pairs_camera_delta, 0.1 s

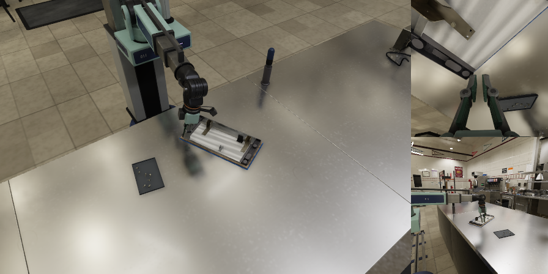R -79 -13 1132, -19 72 67, 25 69 -67, 11. Base. Camera 1647, -1 -67 -74

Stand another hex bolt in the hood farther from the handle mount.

position x=-55 y=+29 z=-29 rotation rx=-4.0 ry=-11.1 rz=+12.4
